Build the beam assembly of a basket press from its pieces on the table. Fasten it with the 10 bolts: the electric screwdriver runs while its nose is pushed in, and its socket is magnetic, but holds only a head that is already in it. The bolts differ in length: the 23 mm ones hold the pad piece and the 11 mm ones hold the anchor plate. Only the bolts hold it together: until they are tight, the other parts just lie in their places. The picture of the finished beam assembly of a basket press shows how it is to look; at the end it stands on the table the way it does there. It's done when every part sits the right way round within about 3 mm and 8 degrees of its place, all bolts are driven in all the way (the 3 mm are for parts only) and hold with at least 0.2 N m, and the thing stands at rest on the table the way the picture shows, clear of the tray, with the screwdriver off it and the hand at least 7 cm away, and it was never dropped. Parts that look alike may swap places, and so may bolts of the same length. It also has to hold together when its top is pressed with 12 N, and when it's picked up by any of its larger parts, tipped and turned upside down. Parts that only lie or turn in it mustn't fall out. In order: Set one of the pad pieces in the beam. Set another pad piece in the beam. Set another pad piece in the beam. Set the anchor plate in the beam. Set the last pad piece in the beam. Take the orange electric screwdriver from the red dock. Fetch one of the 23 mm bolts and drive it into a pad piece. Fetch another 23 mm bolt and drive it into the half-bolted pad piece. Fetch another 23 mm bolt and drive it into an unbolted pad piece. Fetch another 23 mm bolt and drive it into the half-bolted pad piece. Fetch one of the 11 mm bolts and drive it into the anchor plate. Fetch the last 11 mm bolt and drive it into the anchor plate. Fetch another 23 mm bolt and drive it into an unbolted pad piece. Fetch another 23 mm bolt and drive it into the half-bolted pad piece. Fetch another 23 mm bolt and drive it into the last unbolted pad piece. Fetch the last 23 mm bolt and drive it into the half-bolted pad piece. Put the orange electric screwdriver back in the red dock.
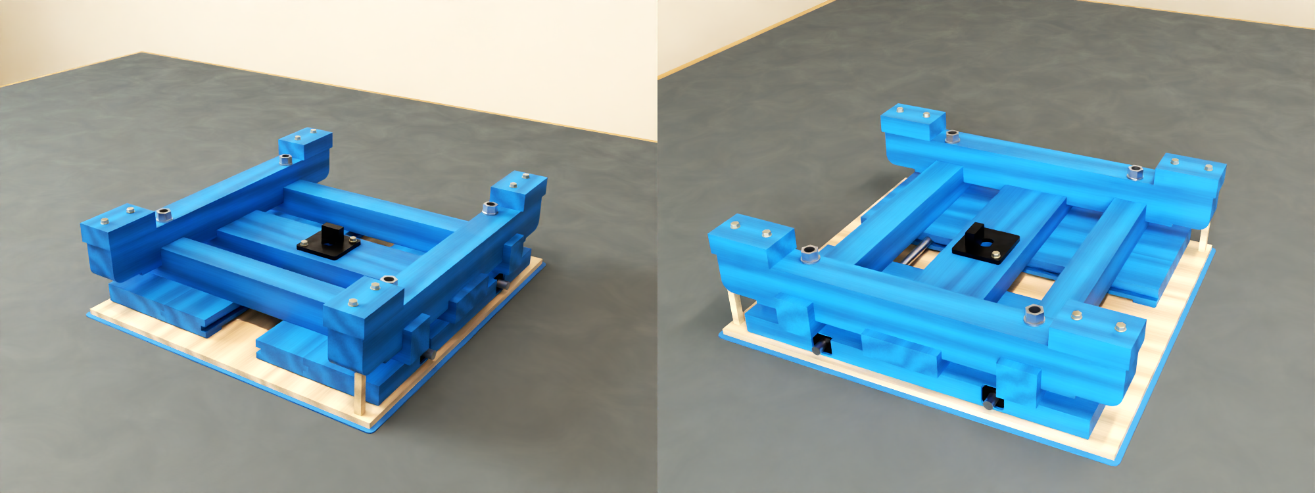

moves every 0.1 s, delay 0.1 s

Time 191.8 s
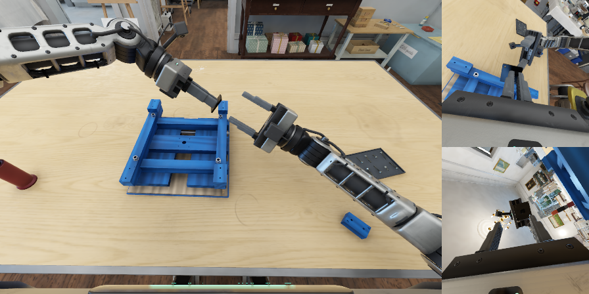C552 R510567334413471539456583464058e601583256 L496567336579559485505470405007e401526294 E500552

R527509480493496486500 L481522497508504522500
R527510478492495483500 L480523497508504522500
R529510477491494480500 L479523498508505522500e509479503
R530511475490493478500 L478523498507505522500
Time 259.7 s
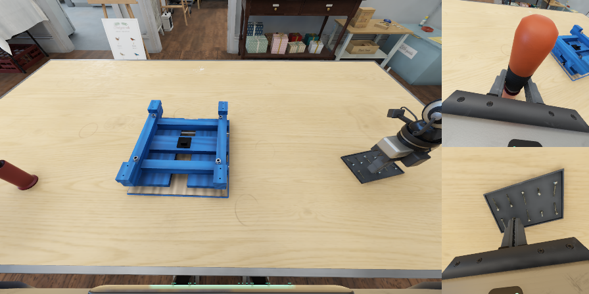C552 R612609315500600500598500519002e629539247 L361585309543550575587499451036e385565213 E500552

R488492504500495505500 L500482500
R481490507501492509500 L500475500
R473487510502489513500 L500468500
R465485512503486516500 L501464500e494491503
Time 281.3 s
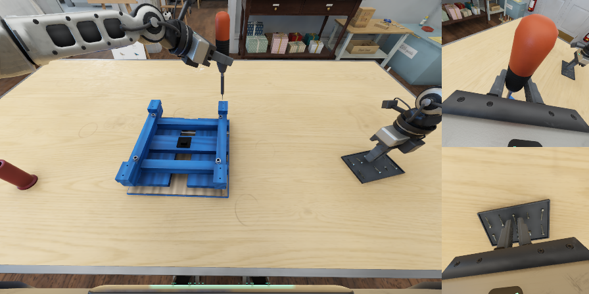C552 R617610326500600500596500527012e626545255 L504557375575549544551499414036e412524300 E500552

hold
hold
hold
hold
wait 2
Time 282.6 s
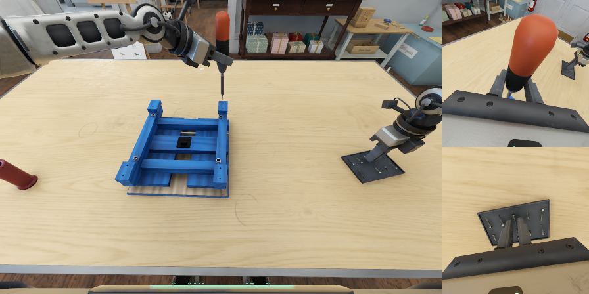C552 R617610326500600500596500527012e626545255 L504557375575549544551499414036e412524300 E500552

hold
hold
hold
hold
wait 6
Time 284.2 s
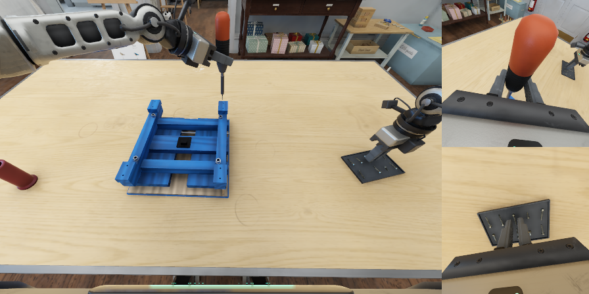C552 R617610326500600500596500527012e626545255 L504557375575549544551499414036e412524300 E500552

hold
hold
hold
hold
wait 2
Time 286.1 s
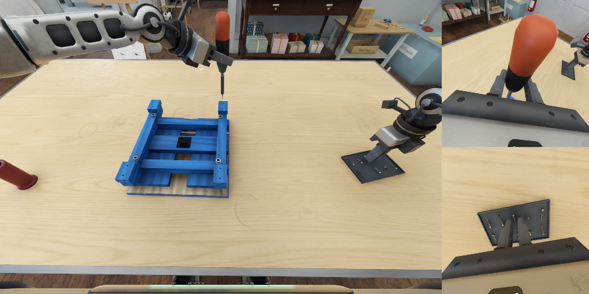C552 R617610326500600500596500527012e626545255 L504557375575549544551499414036e412524300 E500552

hold
hold
hold
hold
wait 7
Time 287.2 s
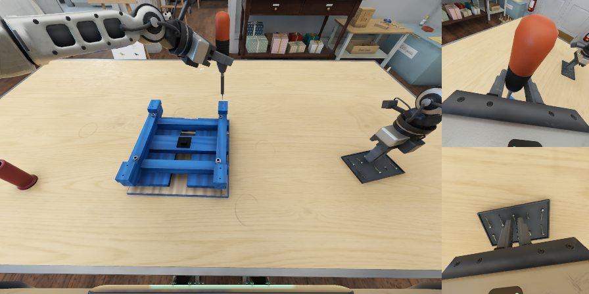C552 R617610326500600500596500527012e626545255 L504557375575549544551499414036e412524300 E500552

hold
hold
hold
hold
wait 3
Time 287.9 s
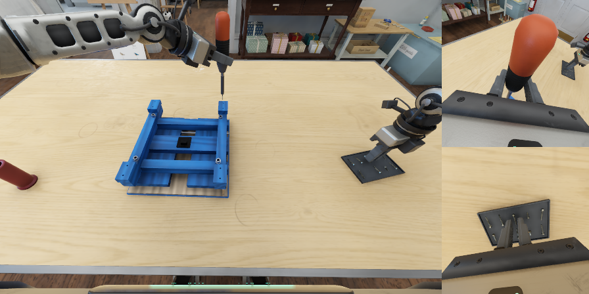C552 R617610326500600500596500527012e626545255 L504557375575549544551499414036e412524300 E500552

hold
R500501500 L500499498
R499503500 L501500495
R499505500 L502501494
R500506500500501500500 L502501495
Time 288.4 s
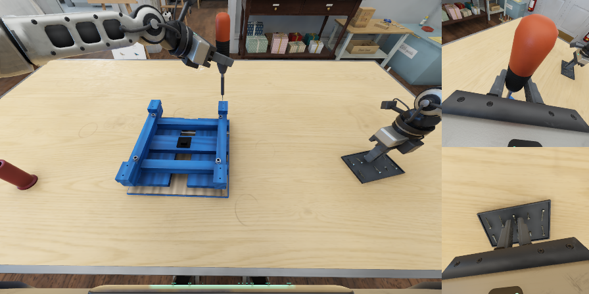C552 R617611326500600500596500527012e626545255 L504557374575549544551499414036e411524300 E500552

R500506499 L501501497
R500504499 L501502499
R500502500 L500502499
L500502499
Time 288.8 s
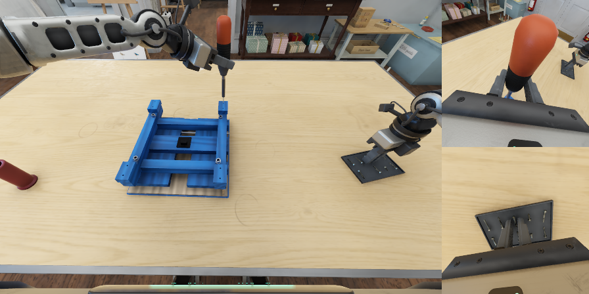C552 R617613326500600500596500527012e626546255 L505558373575549544551499414036e411524300 E500552

L500503499
L500503500
L500502500
hold
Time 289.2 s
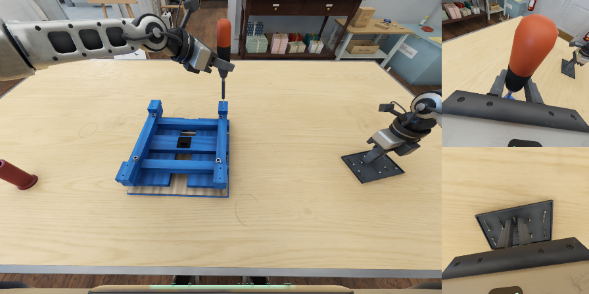C552 R617613326500600500596500527012e626546255 L505560373575549544551499414036e411524300 E500552

hold
hold
hold
hold
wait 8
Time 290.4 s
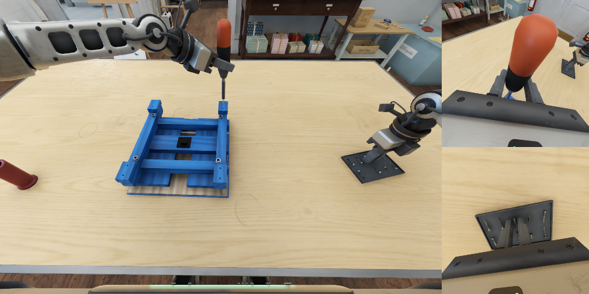C552 R617613326500600500596500527012e626546255 L505560373575549544551499414036e411524300 E500552

hold
hold
hold
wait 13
R500502500500500500495
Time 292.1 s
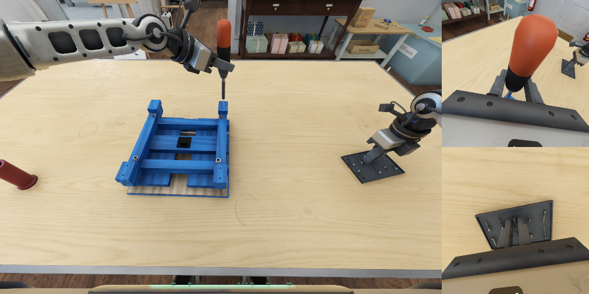C552 R617613326500600500596500527012e626546255 L505560373575549544551499414036e411525300 E500552

L500500500
L500502500
L500505500
R500501500 L500506500
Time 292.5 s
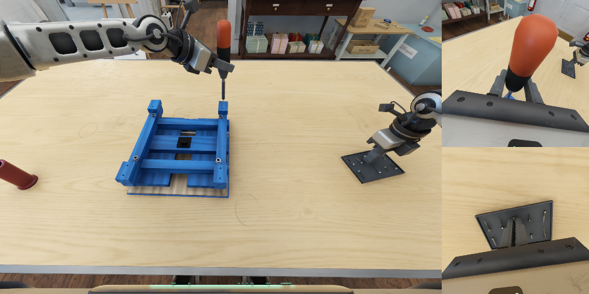C552 R617613326500600500596500527004e626546256 L505561373575549544551499414036e411525300 E500552

R500501501 L500506500
R499501502 L500504499
R499500503 L499502499
L499502500
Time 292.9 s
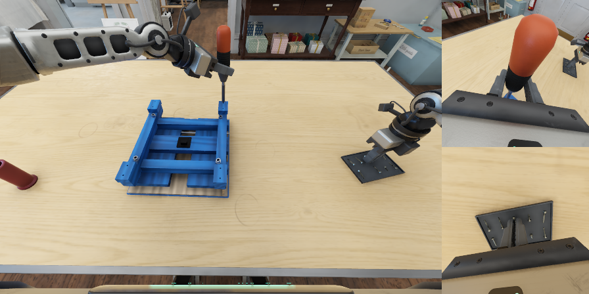C552 R616613327500600500596500527004e626546256 L505563373575549544551499414036e411526300 E500552

R500500501
hold
hold
R500500500500500500495
hold
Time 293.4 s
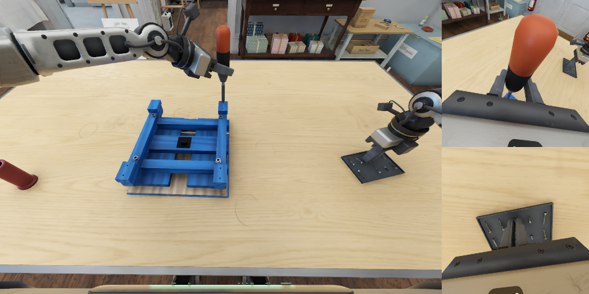C552 R616613327500600500596500527004e625547257 L505563373575549544551499414036e411527300 E500552

hold
hold
hold
hold
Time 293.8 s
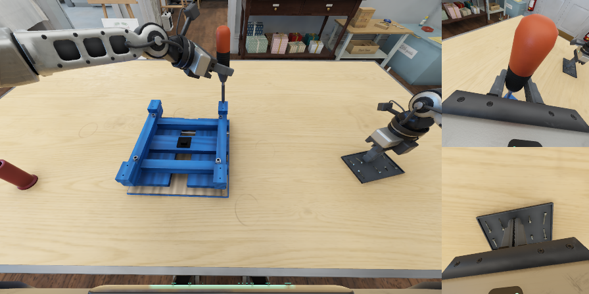C552 R616613327500600500596500527002e625547256 L505563373575549544551499414036e411527300 E500552

R500499500
R500496500
R500492501
R500490501
R500491500
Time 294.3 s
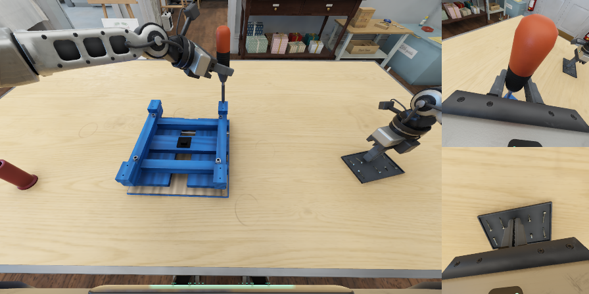C552 R616611327500600500596500527002e625546256 L505563373575549544551499414036e411527300 E500552

R500495500
hold
hold
hold
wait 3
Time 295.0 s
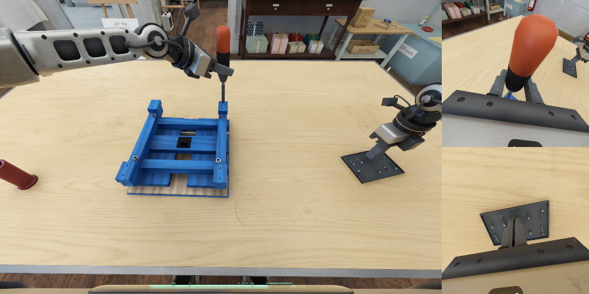C552 R616609327500600500596500527002e626545256 L505563373575549544551499414036e411527300 E500552

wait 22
R499499500
R497497501500499501500 L500503500
R494494502500497503500 L500504500
R487491503500495506500 L500505500
R480489505501492509500 L500506500
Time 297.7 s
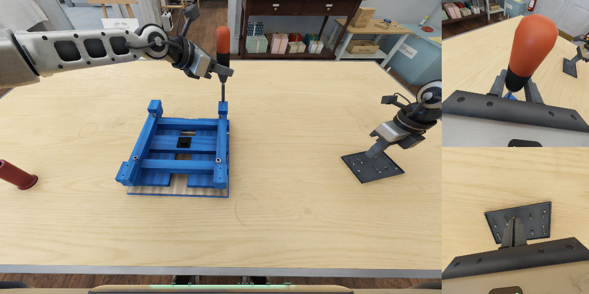C552 R614607328497600500595503530002e626545256 L505564373575549544551499414036e411527300 E500552

R470486507502489513500
R462484509503486517500
R457485510504484519500 L500505500
R454486511505483520500
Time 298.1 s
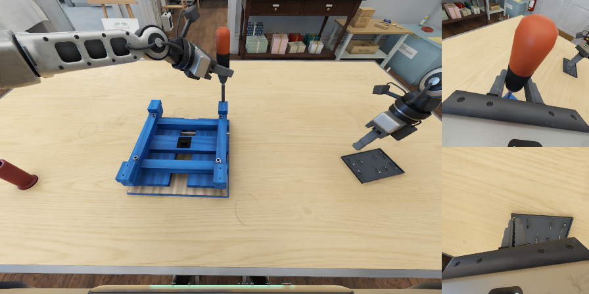C552 R600600331475597501585522547002e625546259 L505564373575549544551499414036e411527300 E500552

R452485512507483521500
R452484513509484522500
R453486513510485522500
R453487514511486521500
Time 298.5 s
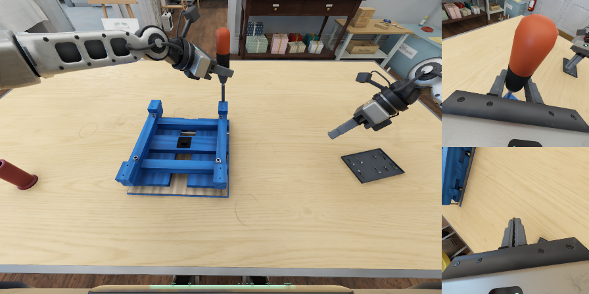C552 R578593336445584501560539570002e621551264 L505564373575549544551499414036e411527300 E500552

R452488513512487521500
R452488512513487521500
R453489511514488521500
R453490511515490521500
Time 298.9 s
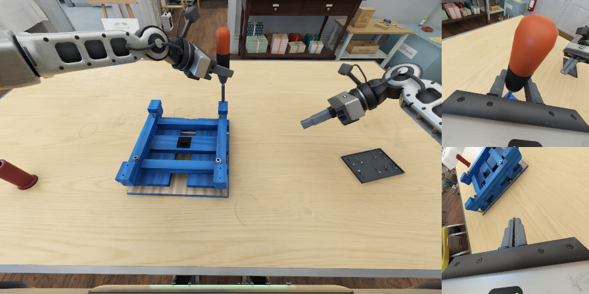C552 R557588341421561500530538587002e615559270 L505564373575549544551499414036e411527300 E500552

R453490512516492521500
R454491512517493521500 L500505500
R457491513517494520500
R461491512516495519500
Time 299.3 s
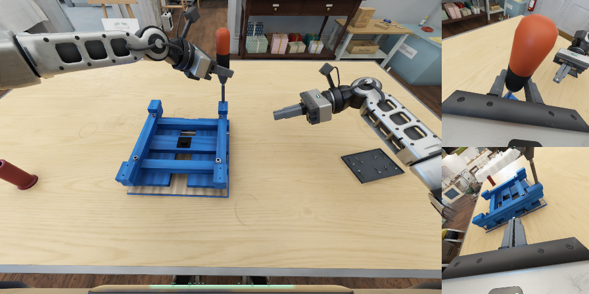C552 R536583346405532501508521597002e604569274 L505564373575549544551499414036e411527300 E500552

R467493510514497516500
R474496507511498512500
R482498505507499509500
R488499503505499506500
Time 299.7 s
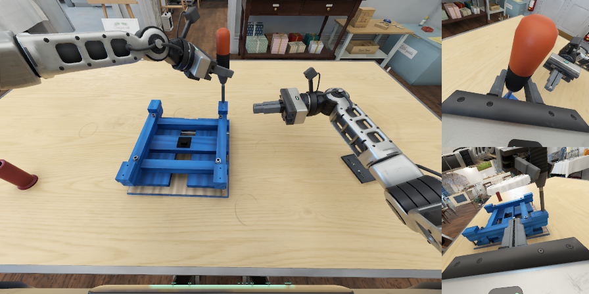C552 R522580350400510500500503600002e592576279 L505564373575549544551499414036e411527300 E500552

L500505500
hold
R500500501
L500505500
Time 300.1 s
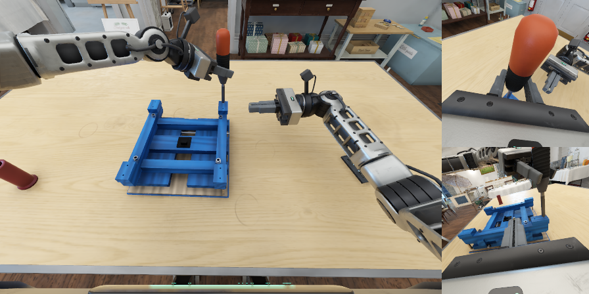C552 R520580350400506500500500600002e589578279 L505565373575549544551499414036e411528300 E500552

hold
hold
hold
L500505500
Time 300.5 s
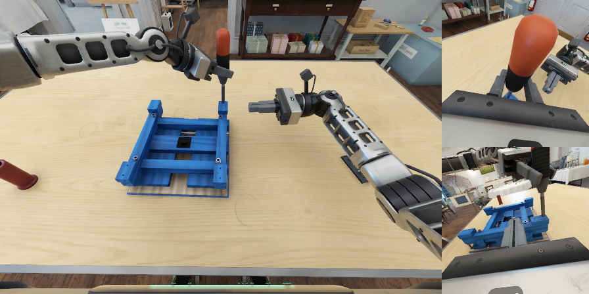C552 R520580350400506500500500600002e589578280 L505565373575549544551499414036e411528300 E500552

hold
L500505500
hold
hold
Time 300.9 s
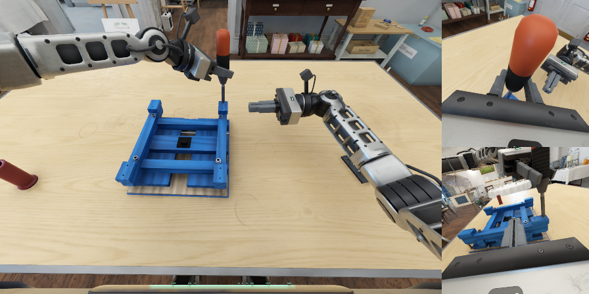C552 R520580350400506500500500600002e589578280 L505565373575549544551499414036e411528300 E500552

L500505500
hold
hold
hold
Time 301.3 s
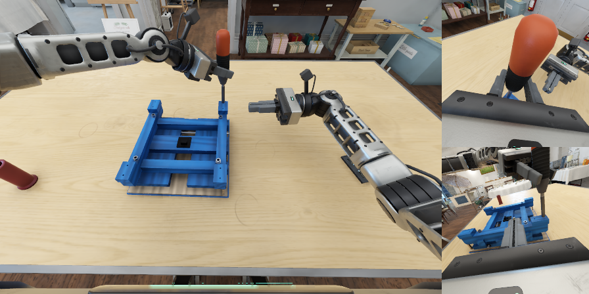C552 R520580350400506500500500600002e589578280 L505565373575549544551499414036e411528300 E500552

hold
hold
L500505500
hold
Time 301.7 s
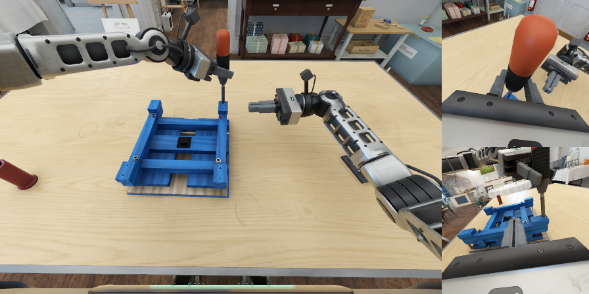C552 R520580350400506500500500600002e589578280 L505565373575549544551499414036e411528300 E500552

hold
hold
hold
L501505500
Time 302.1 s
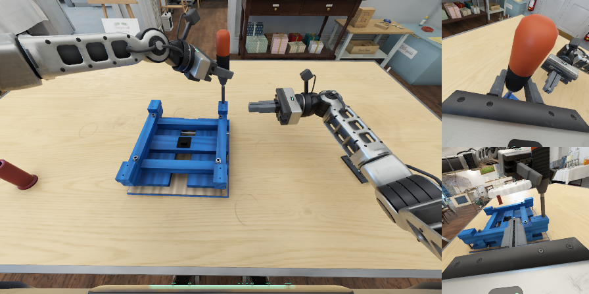C552 R520580350400506500500500600002e589578280 L505565373575549544551499414036e411528300 E500552

hold
hold
hold
hold
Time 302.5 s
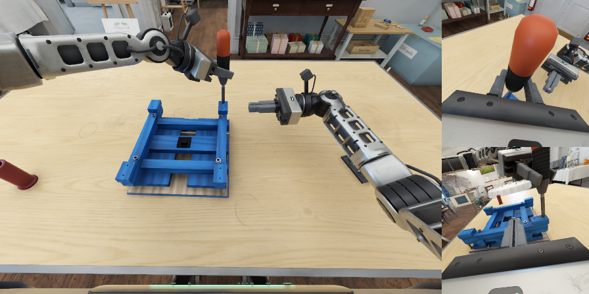C552 R520580350400506500500500600002e589578280 L505565373575549544551499414036e411528300 E500552

hold
hold
hold
hold
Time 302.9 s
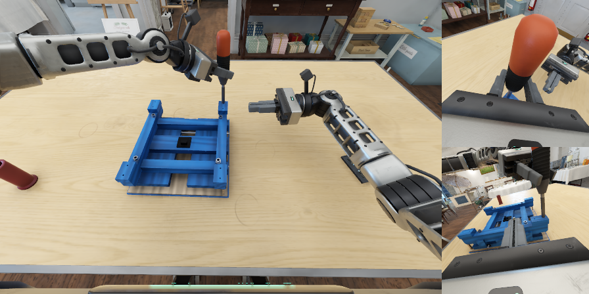C552 R520580350400506500500500600002e589578280 L505565373575549544551500414036e411528300 E500552

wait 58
L500504500
L500501500
L500497500
L501492499
L504486496
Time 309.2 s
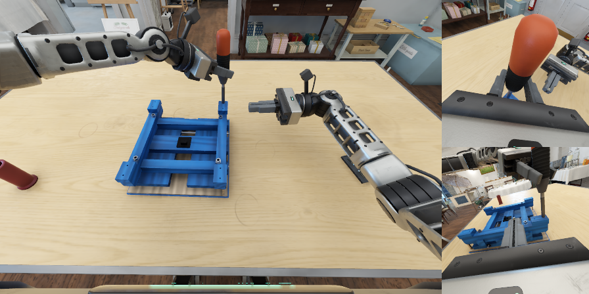C552 R520580350400506500500500600002e589578280 L505565373575549544551499414036e411527300 E500552

L508475492
L513469487
L519471482500501500500e507468499
L525473477
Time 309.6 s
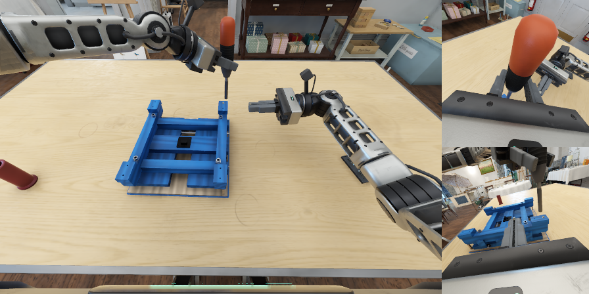C552 R520580350400506500500500600002e589578280 L508557369575550544551499414036e412520300 E500552

L528474475
L527479475
L523486479
L518493483e514479498
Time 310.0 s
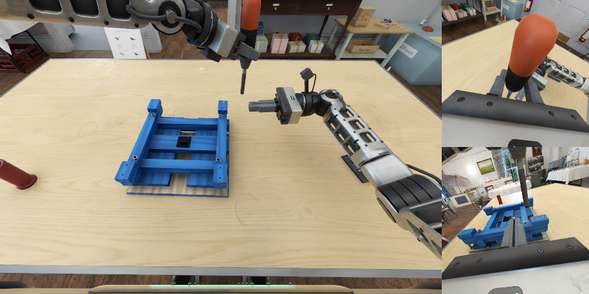C552 R522580349400506501501500600002e589578278 L521546358576550542549499413036e419503299 E500552

L513498487500501500500
L508501491e505497501
L503502496e500504502
L501502499
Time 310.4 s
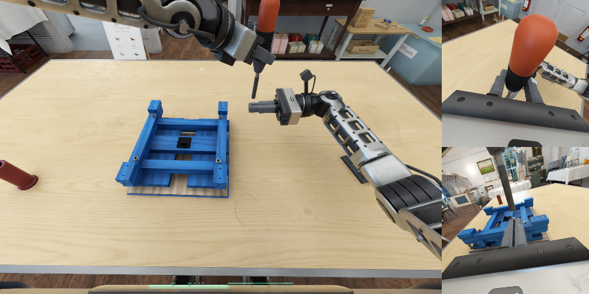C552 R520581350400506500500500600002e589578279 L526545353576550542549499413036e423498298 E500552

hold
hold
hold
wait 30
L498500499
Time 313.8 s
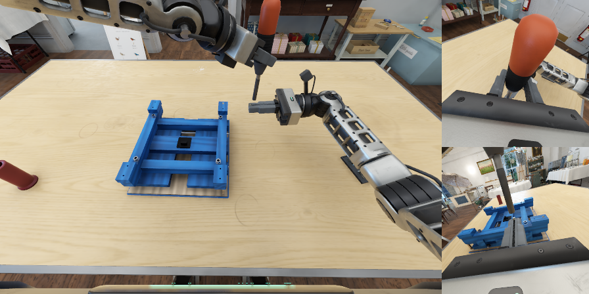C552 R520581350400506500500500600002e589578279 L526546353576550542549499413036e423499299 E500552

L497503499
L496505499
L495507499
L496506499
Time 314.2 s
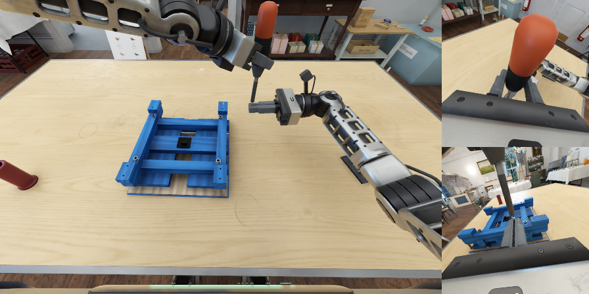C552 R520581350400506500500500600002e589578279 L525548352576550542549499413036e422500299 E500552

R500499499 L498504500
hold
L499500501
hold
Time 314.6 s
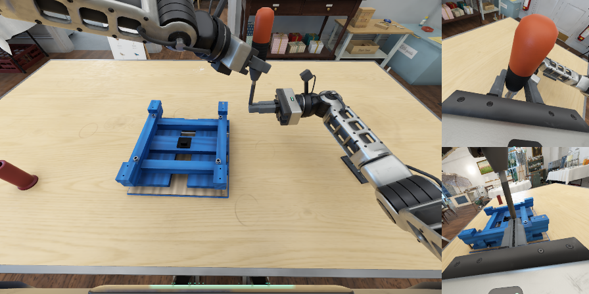C552 R520581350400506500500500600002e589578279 L524550353576550542549499413036e421501299 E500552

R500500500 L499500500
L499500499501499500500
L500500498
hold
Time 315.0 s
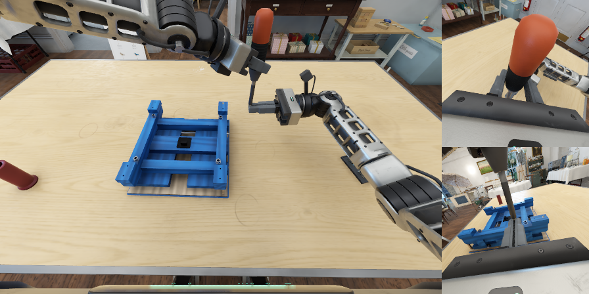C552 R520581350400507500500500600002e589578279 L524550352575550543550499413036e420502299 E500552

L501500499
hold
L501500500
L501501501
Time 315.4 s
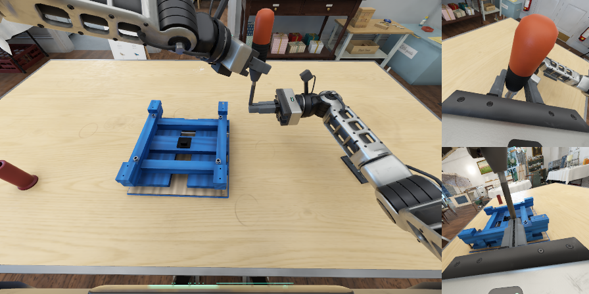C552 R520581350400507500500500600002e589578279 L524550352575550543550500413036e420502299 E500552

L501501502
L500501501
L499501500
L499502500
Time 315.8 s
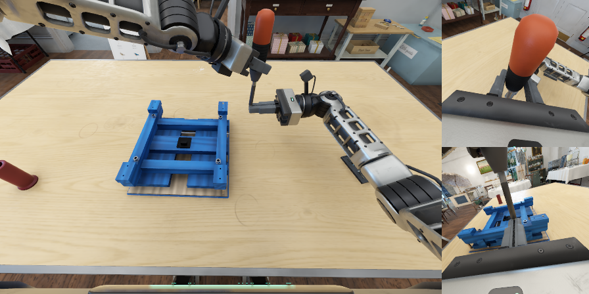C552 R520581350400507500500500600002e589578279 L525551352575550543550500413036e421502299 E500552

L500503500
L501503500
hold
hold
